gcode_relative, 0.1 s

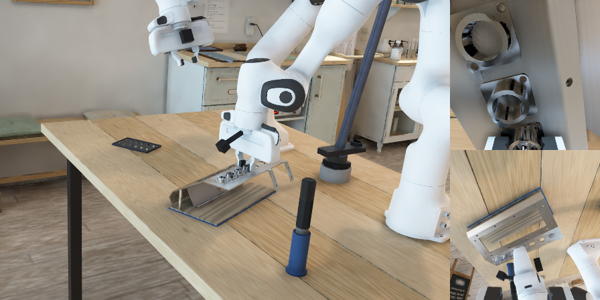R 432 -265 351, -15 42 -90, -98 7 19, 34. L 415 59 123, 0 0 -100, 14 -99 0, 24. Camera 1229 1119 595, -54 -78 -31, -83 55 8

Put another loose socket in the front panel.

T2 G91 G1 X0.0 Y0.0 Z0.0 A0.0 B0.0 C0.0 S38.7
